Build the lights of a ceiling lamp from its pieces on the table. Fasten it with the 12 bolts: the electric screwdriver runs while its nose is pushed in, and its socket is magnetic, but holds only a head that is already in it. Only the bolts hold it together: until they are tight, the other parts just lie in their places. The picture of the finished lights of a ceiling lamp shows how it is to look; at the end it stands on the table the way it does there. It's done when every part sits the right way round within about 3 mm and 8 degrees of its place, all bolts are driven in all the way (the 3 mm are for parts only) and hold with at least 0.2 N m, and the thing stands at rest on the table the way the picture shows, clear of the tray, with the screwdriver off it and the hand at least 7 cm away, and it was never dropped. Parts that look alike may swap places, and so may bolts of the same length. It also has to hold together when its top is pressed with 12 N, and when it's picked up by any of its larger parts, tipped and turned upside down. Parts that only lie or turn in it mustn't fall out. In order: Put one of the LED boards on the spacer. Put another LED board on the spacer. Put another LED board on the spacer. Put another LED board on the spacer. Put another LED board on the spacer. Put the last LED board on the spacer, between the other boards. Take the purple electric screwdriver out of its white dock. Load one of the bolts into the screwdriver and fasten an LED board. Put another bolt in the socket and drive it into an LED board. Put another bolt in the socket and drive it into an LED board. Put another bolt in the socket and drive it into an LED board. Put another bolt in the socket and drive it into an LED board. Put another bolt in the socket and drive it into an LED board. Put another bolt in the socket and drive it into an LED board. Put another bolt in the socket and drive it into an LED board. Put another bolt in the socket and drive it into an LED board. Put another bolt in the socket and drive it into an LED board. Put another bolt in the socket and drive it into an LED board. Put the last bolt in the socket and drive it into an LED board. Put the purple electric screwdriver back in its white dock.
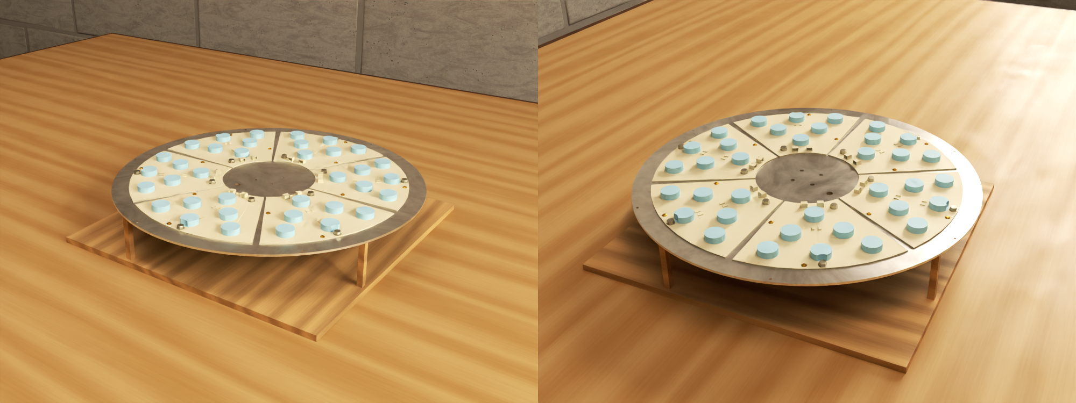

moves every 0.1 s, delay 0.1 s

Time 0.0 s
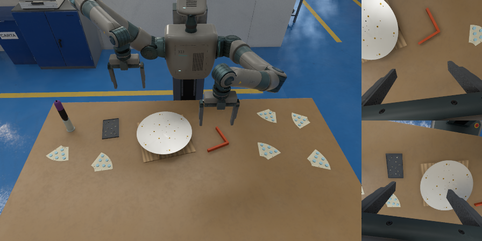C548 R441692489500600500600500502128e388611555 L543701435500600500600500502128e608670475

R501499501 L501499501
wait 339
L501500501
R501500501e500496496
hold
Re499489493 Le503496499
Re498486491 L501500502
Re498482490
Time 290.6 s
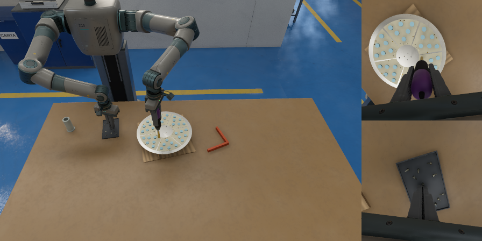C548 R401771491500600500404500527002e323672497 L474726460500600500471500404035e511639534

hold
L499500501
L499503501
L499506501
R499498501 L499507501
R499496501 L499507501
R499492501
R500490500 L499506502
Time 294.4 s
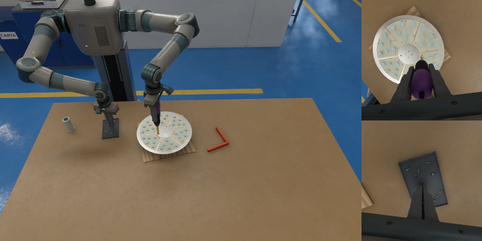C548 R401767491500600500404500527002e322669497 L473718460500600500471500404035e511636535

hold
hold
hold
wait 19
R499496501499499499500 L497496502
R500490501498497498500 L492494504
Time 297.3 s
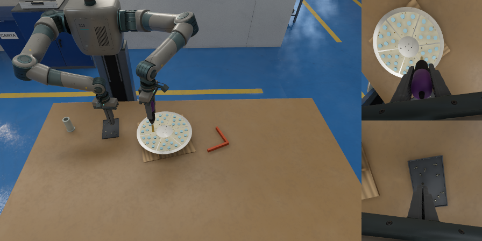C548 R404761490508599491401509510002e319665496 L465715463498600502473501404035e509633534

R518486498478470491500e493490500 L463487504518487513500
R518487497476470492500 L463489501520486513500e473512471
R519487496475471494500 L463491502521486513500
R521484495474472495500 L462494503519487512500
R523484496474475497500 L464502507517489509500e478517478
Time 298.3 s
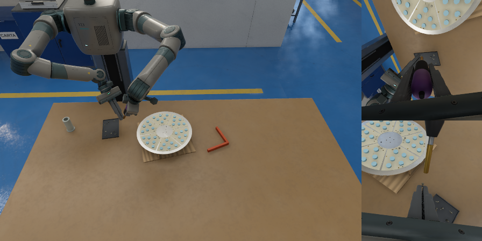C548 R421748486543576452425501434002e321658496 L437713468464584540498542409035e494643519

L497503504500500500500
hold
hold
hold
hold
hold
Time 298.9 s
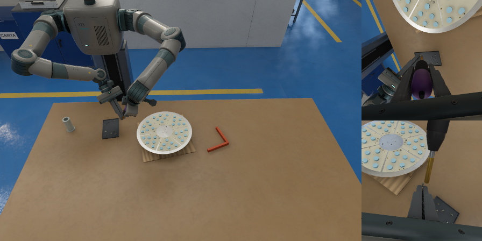C548 R422748486544576451425500434002e321658496 L435716469464584541498543410035e495644519

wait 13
R497497500
R494496498499500500500
R494496497
hold
R499497500
hold
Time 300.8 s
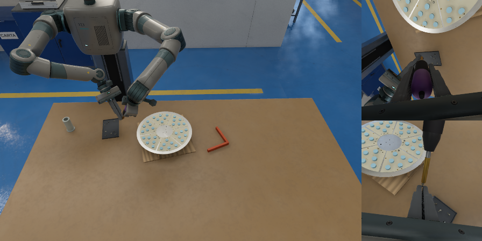C548 R421747485544575451425500434002e320658496 L435716469464584541498543410035e495644519

hold
R499499502
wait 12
R499499500
hold
R500498500
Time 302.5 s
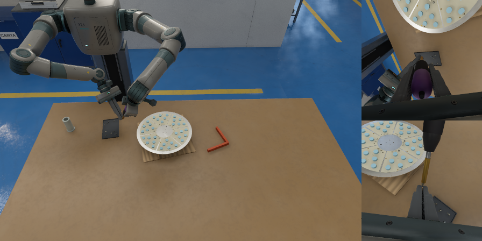C548 R421747485544575451425500434002e320657496 L435716469464584541498543410035e495644519

R500497500
hold
R500497500
hold
R500497500
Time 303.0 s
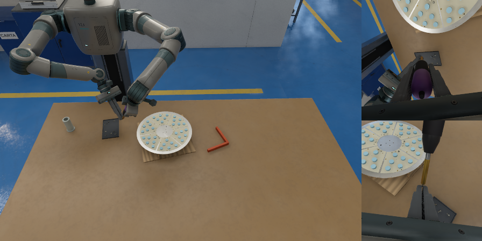C548 R421747485544576451425500434002e320657496 L435716469464584541498543410035e495644519

R500497499
hold
L499498502
hold
hold
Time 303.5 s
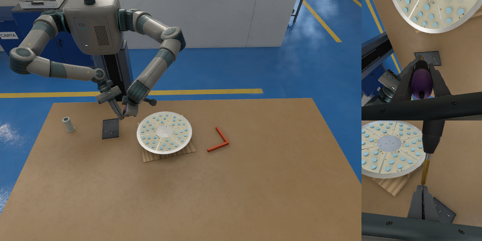C548 R421746484543576451425500433002e320656496 L435716469464584541498543410035e495644519

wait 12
R499498501
R497500502
R496501503
hold
R498499502
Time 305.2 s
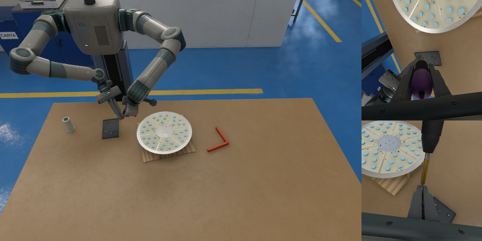C548 R421747484543575451425500434002e320657496 L435716470463584541498543410035e495644519

hold
hold
R499498502
R499497502
hold
R500497501
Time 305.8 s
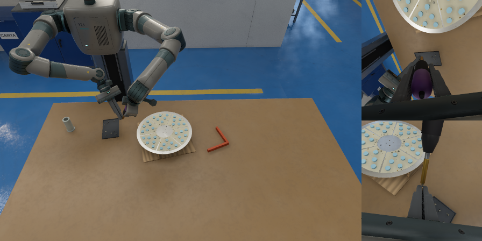C548 R421746485544575451425500434002e320657496 L435716469464584541498543410035e495644519

hold
R501497500
hold
hold
hold
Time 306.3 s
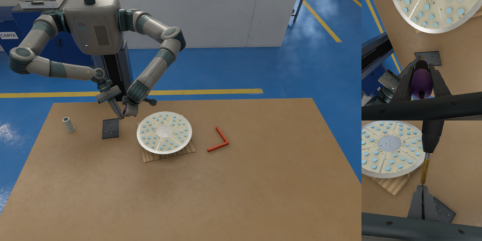C548 R421746485543576451425500434002e320656496 L435716469464584541498543410035e495644519

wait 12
R499499501
R498501502
R498503502
R498502502
R499500501
R499498501
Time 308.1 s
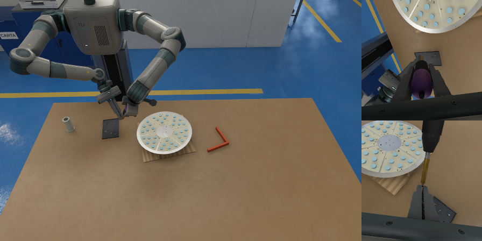C548 R421747485544575451425500434002e320657496 L435716470464584541498543410035e495644519

R499497501
R499497500
hold
hold
R499498500
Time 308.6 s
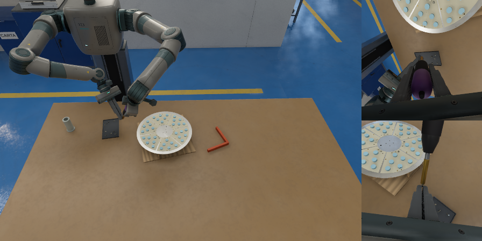C548 R421746484544575451425500433002e320657496 L435716469463584541498543410035e495644519

R499497500
hold
R500497500
hold
hold
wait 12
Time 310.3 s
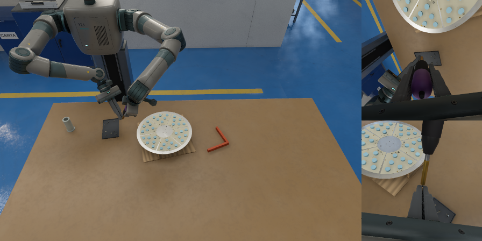C548 R421746484544576451425500433002e320656496 L435716469463584541498543410035e495644519

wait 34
R499500501500500500510
hold
hold
R497499503 L502493498
R494498506 L507489495499500499500
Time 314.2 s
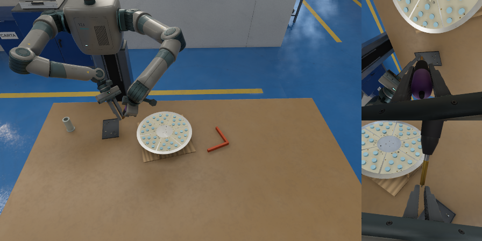C548 R421746484544576451425500433012e320656496 L435716470464584541498543410035e495644519

R491498508 L517487493498500498500e497493500
R489499509502500502500 L528489493496500496500
R486504507506501505500 L538492493493500494500
R484509505509501508496 L544496494490500491500
R483516504513501511500e502487501 L546499496488500489500e518488518
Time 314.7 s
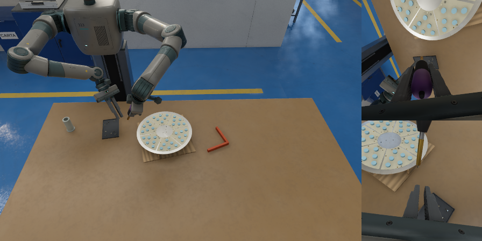C548 R418746487542578453425500434012e318655496 L444712466467587537500539408035e497641521

R482519502516501513500 L547499497487500488500
R482520501518502515500 L545499498486500487500
R483520499519502516500 L544500498486500487500e520488522
R484521498519502517500 L544502499487500488500
R483521498519502516500 L544503499487500488500
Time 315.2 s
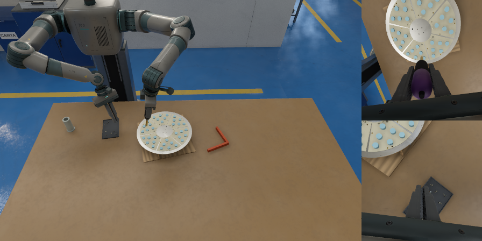C548 R410755487524593473424501436006e322648497 L465713464484597518505519402035e507635531

R484522499518501515500 L544507498489500489500e517499519
R485521500516501513500 L542509496490500491500
R488518501511501509500 L534513495494500494500
R490514501507501506500 L525515495496500496500
R493510500 L514515497
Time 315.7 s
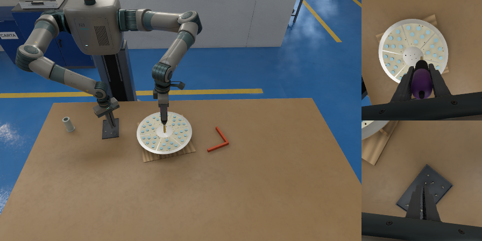C548 R404765486503600498422501437006e329655497 L484718462498600501507501400035e515635539

R495508500 L506512499
R497505500 L501507501
hold
hold
hold
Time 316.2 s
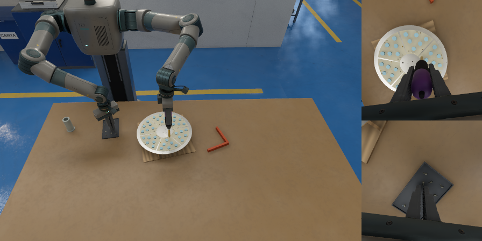C548 R402768485500600501422501438006e329658497 L488723460500600500507500400035e516638540

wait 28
R499502500500498500500 L499498501
R499504499500497500500 L499499501
R499505499
R499503500 L498499501
R499502501 L498499502
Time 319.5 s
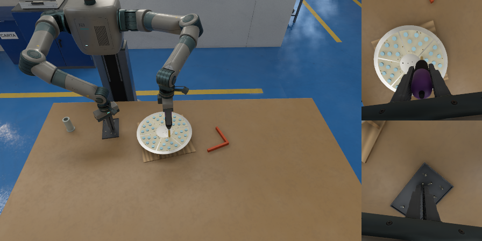C548 R402770485500600501423501436006e330659497 L488724460500600500507500400035e516638539

R499501501 L498500502e497500497
R499501501 L499500501
R499501501 L499501501
hold
L500502501
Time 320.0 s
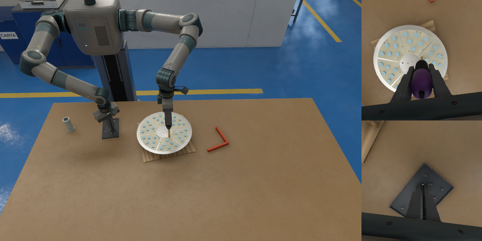C548 R402771485500600501423501436006e330660497 L488724461500600500507500400035e516638539

R500500501
hold
hold
hold
hold
R499500501
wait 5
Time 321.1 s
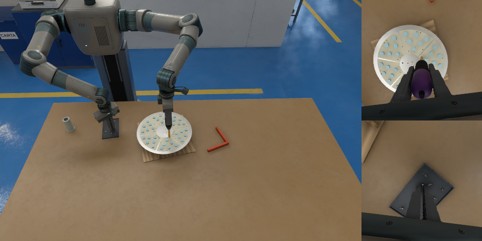C548 R402771485500600500423501436006e330661497 L488725460500600500507500400035e516638539

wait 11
R499500501500500500497
hold
hold
hold
hold
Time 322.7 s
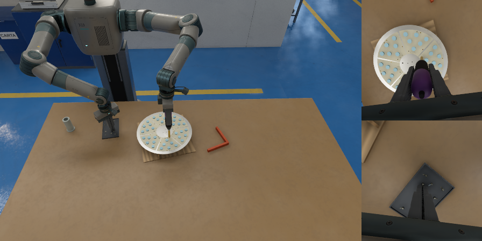C548 R403771485500600501424501436002e330661497 L488725460500600500507500400035e516638539

hold
L499500501
L500498501
R499499500 L500496501
R499497500
R499495500 L499498501
R499492501 L498498501
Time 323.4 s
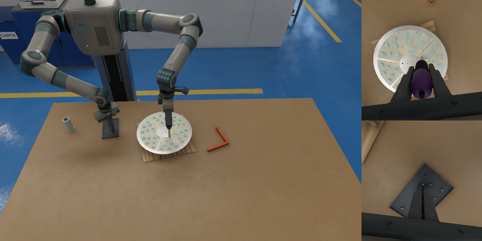C548 R402771485500600501423501436002e330661497 L488725460500600500507500400035e516638539

R499490502 L498499501
R499489502
R499491502 L499500502
R499494501 L499500502
hold
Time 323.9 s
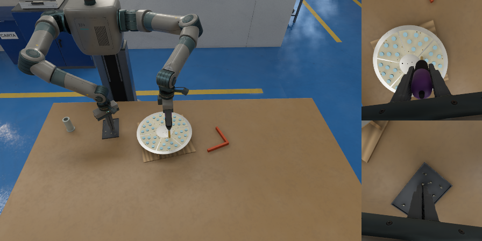C548 R402767485500600501423501436002e329658497 L488725460500600500507500400035e516638539

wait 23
L499500502
L498502502
L499504502
L499506502
L499506501
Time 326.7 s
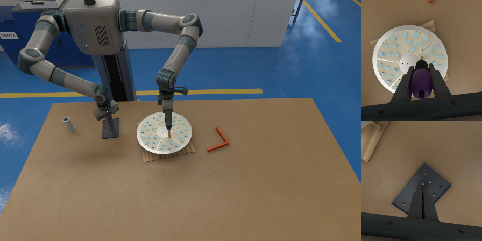C548 R402767485500600501423501436002e329658497 L488726461500600499507499400035e516639539

L499506502
hold
L499505502e501511498
L500506502
hold
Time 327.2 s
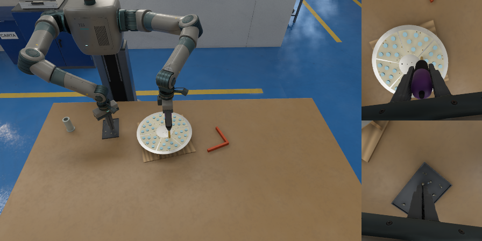C548 R402767485500600501423501436002e329658497 L488727461501600499507499400035e516640539

L499507502
hold
hold
hold
L499507502
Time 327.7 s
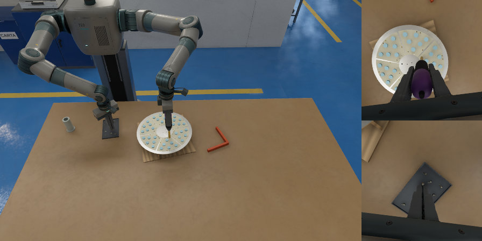C548 R402767485500600501423501436002e329658497 L488727460501600499507499400035e517641539

hold
L499507502
hold
hold
hold
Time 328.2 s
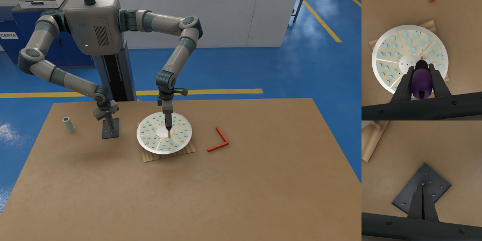C548 R402767485500600501423501436002e329658497 L488727460501600499507499400035e516641539

hold
hold
hold
hold
hold
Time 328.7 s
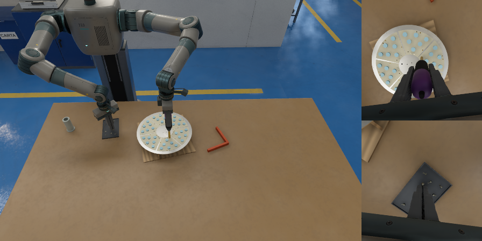C548 R402767485500600501423501436002e329658497 L488727460501600499507499400035e516641539

hold
hold
hold
L499497503
L500478503
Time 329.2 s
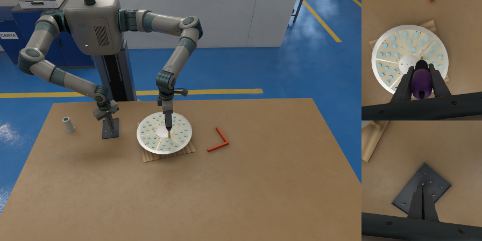C548 R402767485500600501423501436002e329658497 L488727460501600499507499400035e517641539

L499465503
L497467502
L495479501
L495492501
hold
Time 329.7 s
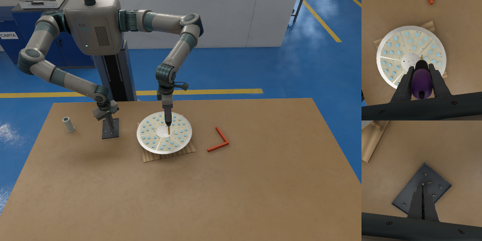C548 R402767485500600501423501436002e329658497 L488718461500600500507500400035e517638540

hold
hold
hold
hold
hold
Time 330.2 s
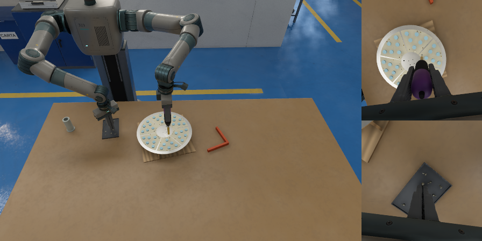C548 R402767485500600501423501436002e329658497 L487718461500600500507500400035e517638540

hold
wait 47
R499497501 L496495503
R499492501499499498500 L489492505
R501486501498497495500e492490500 L479488508500501501500
R505482501495494491500 L466483511502502504500e494493495
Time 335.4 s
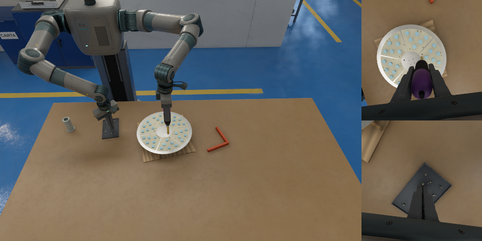C548 R403766485501600500424501435002e328657497 L486718461500600500507500400035e517638540

R510479501492491486500e478487499 L457481513504503508500
R515478500489488482500 L454481513506504513500e493495491
R517481501487486479500 L455486513507504517500
R520482501485485478500 L458489511508505520500
R522484502484485478500 L459491510508505521500
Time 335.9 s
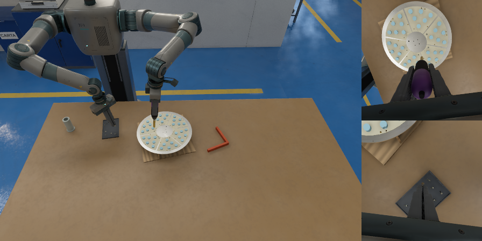C548 R407758484522597489434506425002e319651497 L469711466487599506502507400035e515636539

R524484503483485478500 L459492510508506522500e495516489
R524483503483486479500 L458494511507505521500
R522483503484489483500 L456498513506505519500
R519484503488493487500 L458504513505504515500
R515487503493496492500 L465511512504503511500e495516491
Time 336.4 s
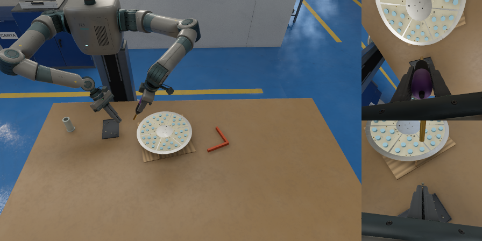C548 R418751485553580474454502411002e306659497 L451709471458589520490518402035e514643535

R509491501 L474515510502501507500
R504495501 L483514508
R501497501 L491509506
hold
L498499502
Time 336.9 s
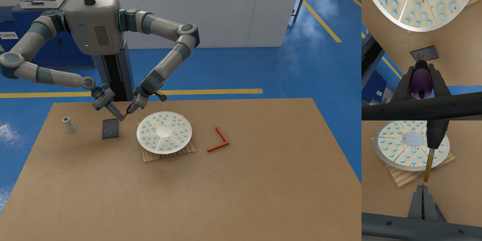C548 R422748485560575471457500410002e305663497 L441715475450583524486520403035e513648534

hold
hold
hold
R499499501499500500500
hold
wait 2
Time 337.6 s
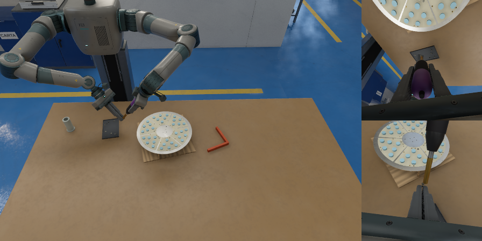C548 R422748485560575471457499410002e305663497 L440716475450583524486520403035e514648534

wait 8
R497497500
R495496499500500499500
R495495498
R496495499
hold
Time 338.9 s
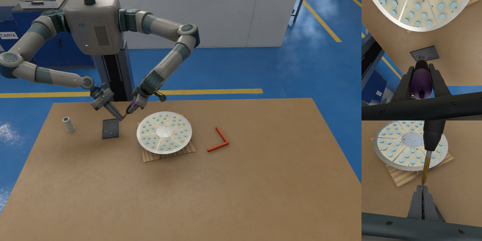C548 R421747484560574471457499410002e303663497 L440716475450583524486520403035e514648534

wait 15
R500498501
hold
hold
R500499501
hold
hold
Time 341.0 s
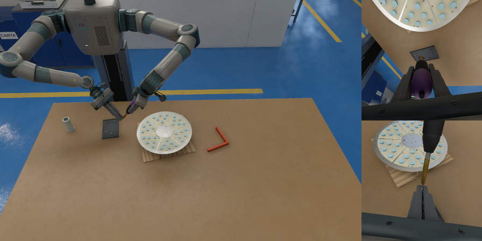C548 R421746484560574471457499410002e303662497 L440716475450583524486520403035e514648534

R500498502
R501497501
hold
R500497501 L499498501500500501500
hold
hold
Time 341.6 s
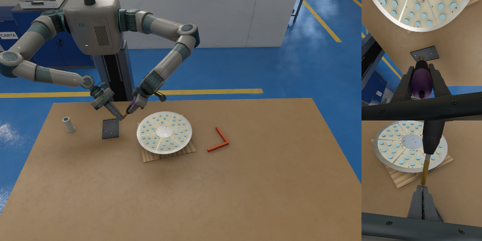C548 R422746484560574471457499410002e304662497 L440716475450583524486520403035e513648534

hold
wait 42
R500500501500500499510
hold
hold
hold
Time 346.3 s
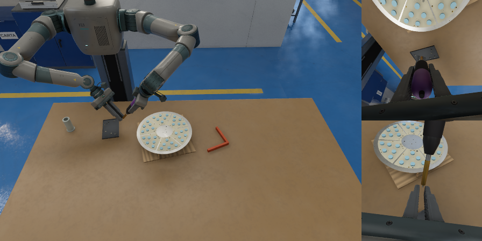C548 R422746484561574471457500410012e304662497 L440716475449583524486520403035e514648534

R497498502500501500500 L500496501
R492498504501501500500 L505491499500500499500
R487499506504503501500 L512487497500500498500
R481504505510509503500 L524486496498500496500
R479509503516516505496 L535489498497500493500e504491508
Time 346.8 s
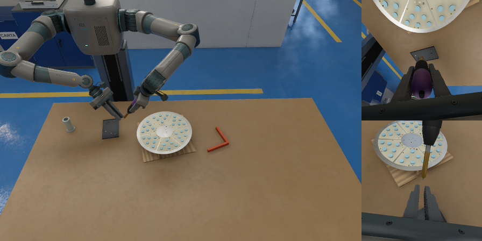C548 R419746485559575472455502411012e302662497 L443713474450583524486520403035e514647534

R480513501520522507500 L544494499495500490500
R484514500522525509500 L547498500494500487500
R487513499522526510500 L547498501493500485500e509487514
R488514499521527510500e521499498 L546499503492500483500
R488514498519528510500 L545499504492500483500
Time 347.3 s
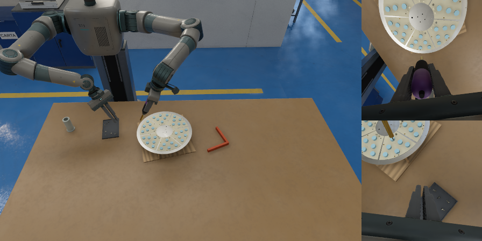C548 R412752485542589480426520436006e305658497 L463712473466593516489513402035e518643540

R488515499518529511500 L544502505492500482500
R488515498516529512500 L544504504492500483500
R489514497515529513500 L545504502492500484500
R489515497513530513500 L545506501493500487500
R488517498511530514500e531509501 L541510501495500489500
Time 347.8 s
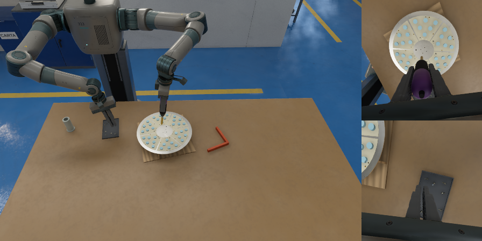C548 R407759483519598491404517480006e315660496 L483714474491600504491503400035e523639548

R488519498509528513500 L532515500497500493500e503507506
R488518497507523512500 L521517500498500495500
R490514497504515507500 L510514500
R493511499 L503510502
R495506500500502501500
